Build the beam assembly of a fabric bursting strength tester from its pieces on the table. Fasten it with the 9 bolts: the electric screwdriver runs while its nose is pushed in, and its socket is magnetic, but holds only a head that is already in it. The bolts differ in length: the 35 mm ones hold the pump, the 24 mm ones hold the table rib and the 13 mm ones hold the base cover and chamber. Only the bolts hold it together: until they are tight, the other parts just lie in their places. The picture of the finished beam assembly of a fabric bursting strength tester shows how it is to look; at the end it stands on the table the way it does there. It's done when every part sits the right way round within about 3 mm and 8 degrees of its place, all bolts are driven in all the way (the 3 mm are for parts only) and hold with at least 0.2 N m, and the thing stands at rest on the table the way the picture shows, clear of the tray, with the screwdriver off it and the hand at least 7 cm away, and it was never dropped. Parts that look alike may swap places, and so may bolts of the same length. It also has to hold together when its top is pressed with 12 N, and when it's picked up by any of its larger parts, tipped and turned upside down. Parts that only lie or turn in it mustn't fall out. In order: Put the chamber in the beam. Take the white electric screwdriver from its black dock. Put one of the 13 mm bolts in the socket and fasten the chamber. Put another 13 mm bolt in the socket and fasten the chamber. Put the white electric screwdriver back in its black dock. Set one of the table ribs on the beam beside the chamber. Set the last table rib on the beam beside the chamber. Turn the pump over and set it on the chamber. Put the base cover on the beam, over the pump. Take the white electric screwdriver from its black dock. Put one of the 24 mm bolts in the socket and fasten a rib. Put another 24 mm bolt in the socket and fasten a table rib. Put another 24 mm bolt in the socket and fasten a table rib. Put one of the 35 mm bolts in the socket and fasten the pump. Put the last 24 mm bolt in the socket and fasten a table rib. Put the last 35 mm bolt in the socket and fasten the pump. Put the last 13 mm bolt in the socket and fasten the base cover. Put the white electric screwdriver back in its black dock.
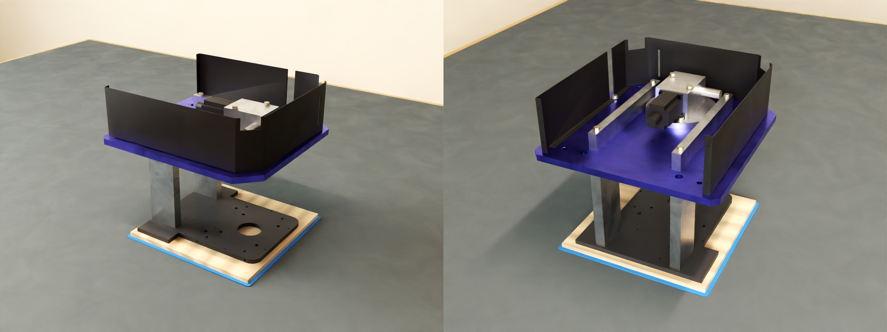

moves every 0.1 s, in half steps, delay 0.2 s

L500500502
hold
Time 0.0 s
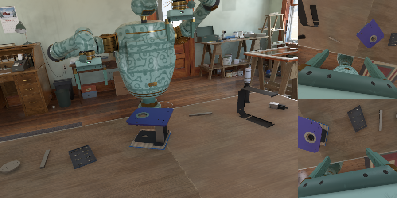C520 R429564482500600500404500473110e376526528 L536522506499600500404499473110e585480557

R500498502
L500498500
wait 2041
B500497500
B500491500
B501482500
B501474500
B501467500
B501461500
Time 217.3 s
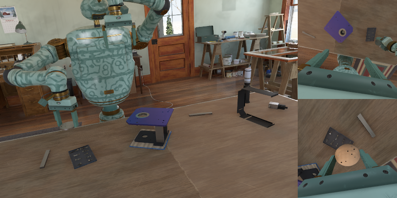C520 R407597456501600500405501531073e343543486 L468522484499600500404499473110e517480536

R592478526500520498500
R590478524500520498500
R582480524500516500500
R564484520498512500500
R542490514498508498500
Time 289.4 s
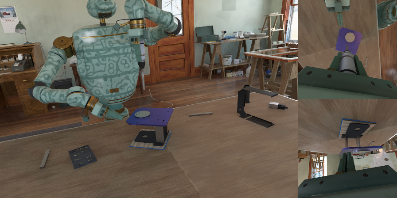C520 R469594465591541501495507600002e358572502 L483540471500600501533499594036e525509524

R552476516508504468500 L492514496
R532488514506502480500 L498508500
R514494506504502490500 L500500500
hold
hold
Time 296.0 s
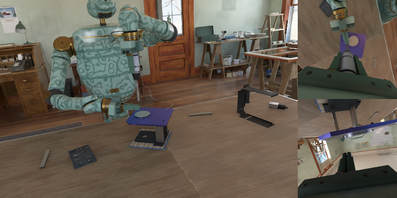C520 R481589468599516500500500600002e368581509 L481550468500600500541500591036e523516523

R500498502 L498506502
L498504502
L498504502
L500504502
L500502502
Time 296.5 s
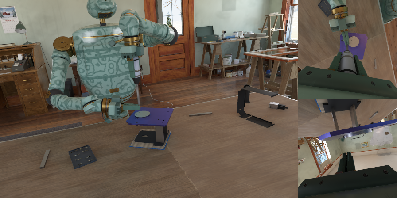C520 R481589468599516500500500600002e368581509 L481553468500600500541500591036e524518523

hold
hold
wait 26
L500502502
L500506502
L500510502
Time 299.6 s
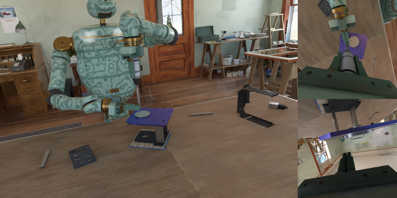C520 R482589468599517500500500600002e368581509 L481553468500600500541500591036e524518523

L500510502
L498510502
hold
hold
L496504502500502502500
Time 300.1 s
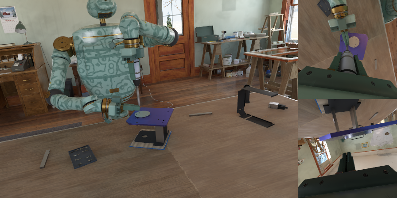C520 R481590468599517500500500600002e368581509 L481555468500600500540500591036e524519523

hold
L498498502
L500492502
hold
hold
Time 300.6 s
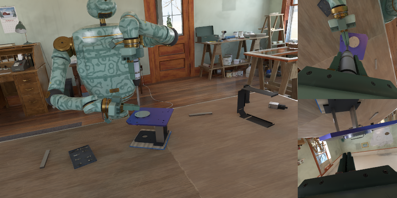C520 R481589468599516500500500600002e368581509 L481554468500600500541500591036e524518523

hold
hold
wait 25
R500496502500500498516
hold
hold
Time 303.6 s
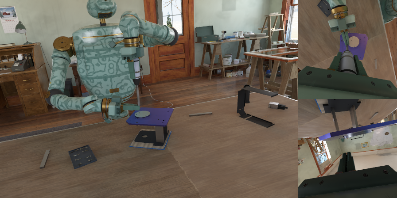C520 R482589468599516500500500600017e368581509 L481554468500600500541500591036e524518523

hold
hold
hold
hold
hold
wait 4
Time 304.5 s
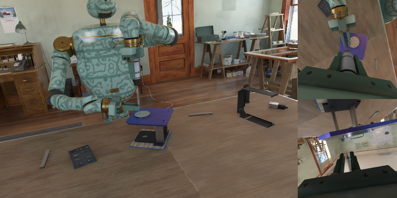C520 R482589468599516500500500600018e368581509 L480554468499600500541500591036e524519523

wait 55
R498500500 L500494502
R492498500 L498492502
R484496500498500502500 L496490506
R472494498498500504500 L492490516
R458492494496498510500 L488494526
R442490486492496522500 L482506534
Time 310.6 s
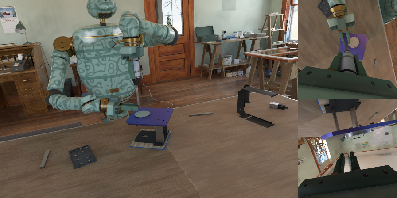C520 R478588467599517500500500600018e365580509 L480553470499600500541500591036e525518523

R430494476490496532500 L480518536
R424506466488494540500 L482526530
R418518460484492546503 L490526520
R416532456484492548500 L496520510
R414542452484490550494 L500514504
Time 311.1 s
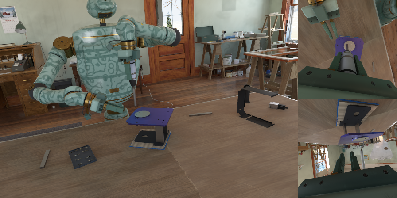C520 R456590459586551501492512599021e351566500 L475559478499600500541500591036e528521525

R416544452486488550500 L500508502500500498500
R418546450488488552500
R420550450488486552500 L498500502
R420552452490484552500
R422556452492484550500
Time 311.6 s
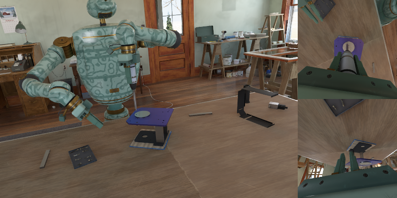C520 R436602446557582501476516596015e350554493 L475561478500600500541500591036e528522525

R426562454492484550500
R432566458492484550500
R444566466494486546500
R460562476496488538500
R474554486498490528500
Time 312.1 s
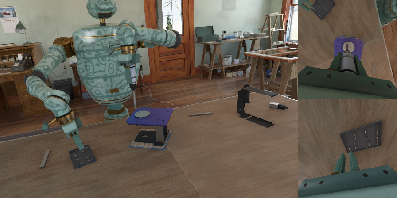C520 R415621433512599501456505590015e363551489 L475562478500600500541500591036e528522525

R486540494498494518500
R494528500498496510500
R500516502
R502508500
hold
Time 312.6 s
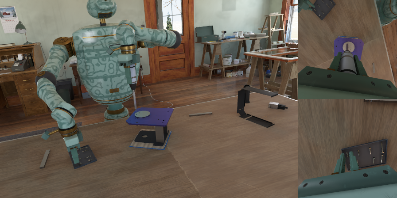C520 R412629432500600500452500588015e373553489 L475561478500600500541500591036e528522525

hold
hold
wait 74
L500500502
L498506502
L498512500
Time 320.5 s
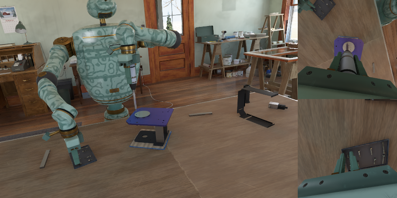C520 R412629431500600500452500588015e374554489 L475562478500600500541500591036e528523525

L498514500
L500510502
L500506502
L500504502
L500506502
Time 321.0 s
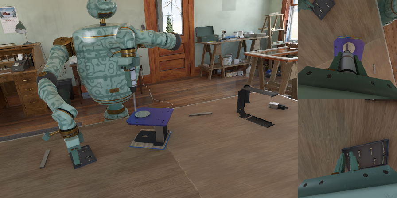C520 R412629431500600500452500588015e374554489 L475565478500600500541500591036e528525525

L500504502
L500502502
hold
hold
hold
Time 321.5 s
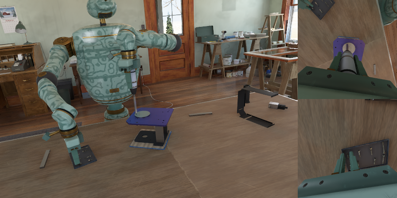C520 R412629431500600500452500588015e374554489 L475567478500600500541500591036e528527525

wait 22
L498498502
L498500500
L500502500
L500504502
L500508502
L498510502
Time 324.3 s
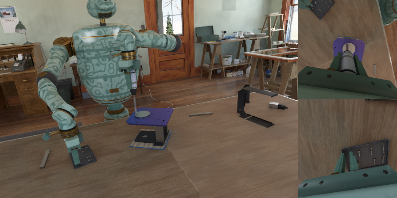C520 R412629432500600500452500588015e374554489 L475568478500600500541500591036e528527525

L498510502e498518500
L500510502
L500510502
L500510502
hold
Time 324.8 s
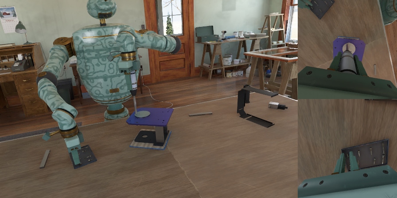C520 R412629432500600500452500588015e374554489 L475569478501600500541500591036e528529525

hold
hold
L500508500
hold
hold
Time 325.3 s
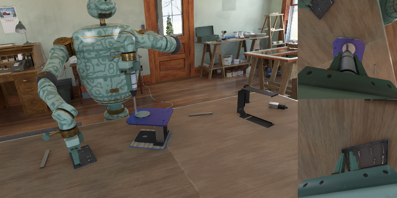C520 R412629432500600500452500588015e374554489 L475569478500600500541500591036e528529525

L500508502
hold
L500508500
hold
L498508500
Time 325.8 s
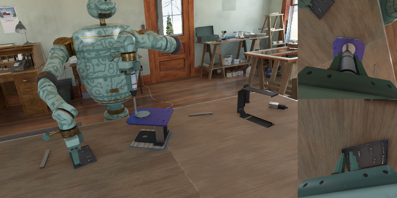C520 R412629432500600500452500588015e374554489 L475569478500600500541500591036e528529525

hold
hold
hold
hold
L500508502
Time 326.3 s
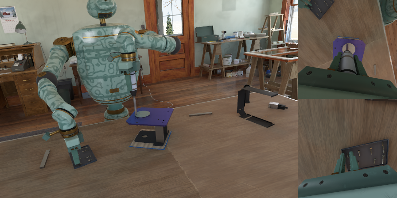C520 R412629432500600500452500588015e374554489 L475569478501600500541500591036e527529525

hold
hold
hold
L498508500
hold
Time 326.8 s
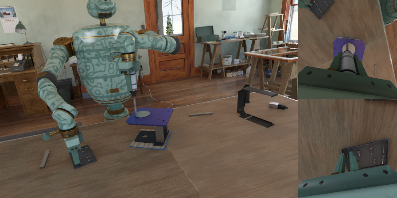C520 R412629432500600500452500588015e374554489 L475570478501600500541500591036e527530525

hold
hold
L500508500
hold
L500508502
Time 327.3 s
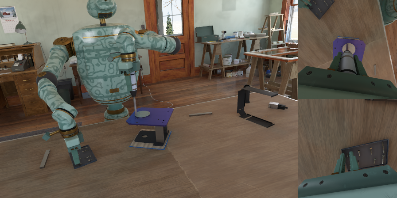C520 R412629432500600500452500588015e374554489 L475570478501600500541499591036e527530525

hold
hold
L500508500
hold
hold
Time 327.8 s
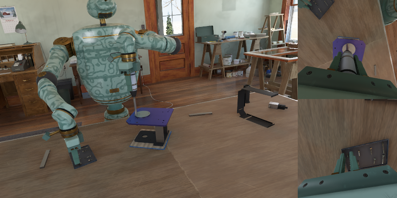C520 R412629432500600500452500588015e374554489 L475570478501600500541500591036e527530525

hold
L500508500
hold
hold
hold
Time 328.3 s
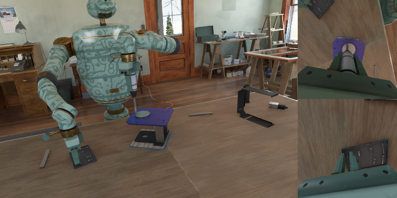C520 R412629432500600500452500588015e374554489 L475570478501600500541500591036e527530525

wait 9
L500502502
L500496502
L500488502
L500482502
L500476502
L500478502
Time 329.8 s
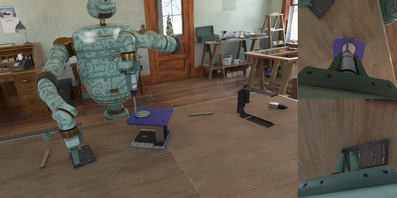C520 R412630431500600500452500588015e374554489 L475568478500600500541500591036e528528525

L500488502
hold
hold
hold
hold
hold
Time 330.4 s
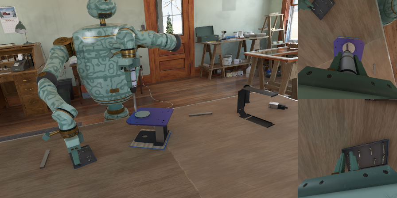C520 R412629431500600500452500588015e374554489 L475566478500600500541500591036e528526525

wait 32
R502500502500502500500
R506502504500504500500
R508506506500504500500
R506508506500504500500
R504508504
R500506502
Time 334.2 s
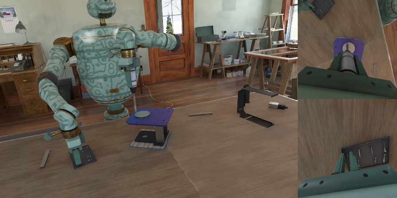C520 R414631432500600500455500589015e375554489 L475566478500600500541500591036e528526525

hold
R500502500
R500500500500500500494
hold
hold
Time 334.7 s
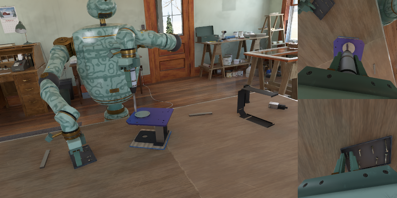C520 R414632432500600500455500589010e376555490 L475566478500600500541500591036e528526525

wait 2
R498498504
R498498506
R496500506
R496500508
R496498508
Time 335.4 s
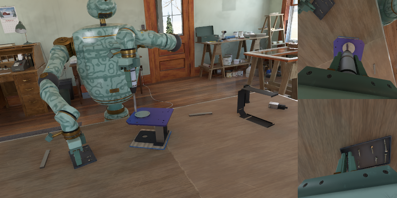C520 R413632433500600500455500589007e375555490 L475566478500600500541500591036e528526525

R496498506500500500505
R496496504
R498494502500500500507
R494492498
R490492494
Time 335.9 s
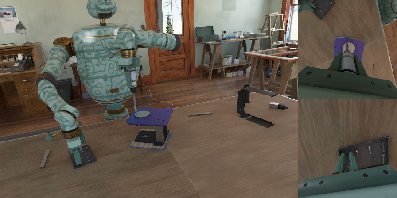C520 R413632434500600500455500589014e372555490 L475566478500600500541500591036e528526525

hold
hold
R500498500
hold
hold
hold
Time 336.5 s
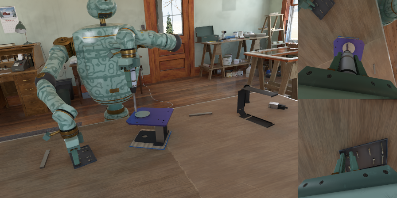C520 R411631433500600500455500589014e372555489 L475566478500600500541500591036e528526525

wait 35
R500500500500498500495
R500502498500490500500
R500504498500484500500
R500506500500488500500
R500506500498492500500
R500506502
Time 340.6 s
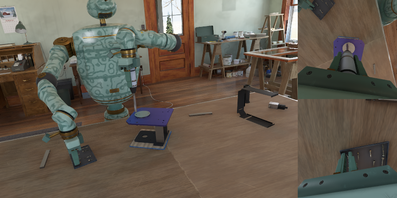C520 R411632432500600500447500585009e373555490 L475566478500600500541500591036e528526525

R500504502
R500504502
hold
hold
R500498500500500500503
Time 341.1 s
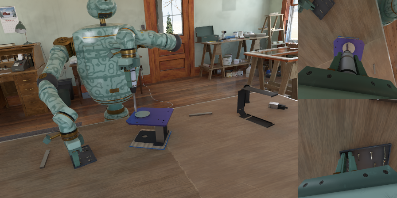C520 R411633433500600500446500584009e373556490 L475566478500600500541500591036e528526525

R500498500500500500503
R500498502500500498497
hold
R500500502500500500500
R502498502
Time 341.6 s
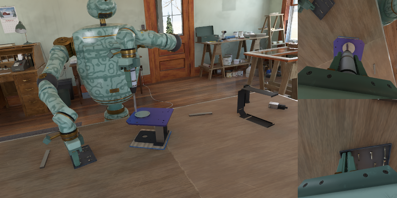C520 R411633433501600500446501584004e373556490 L475566478500600500541500591036e528526525

R506498504
hold
R502498504
R500498502500500500495
hold
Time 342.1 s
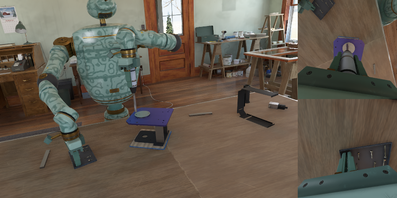C520 R412633433501600500446501584004e373556490 L475566478500600500541500591036e528526525

hold
hold
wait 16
R500496502 L498492500
R500490502 L498486500500502500500
R502476502500502496500 L500474498500508500500
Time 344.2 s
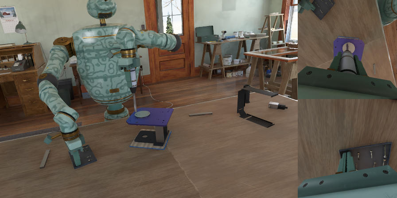C520 R412633433500600500446500584002e373556490 L475565478500600500541500591036e528526525

R508464504500504492500 L504458496500516500500
R520450510502506482500 L508442490500526500500
R536440518504510470500 L512430484500536500500
R556434528504516460500 L516430478500542500500
R572434538506520452500 L520436472500542500500
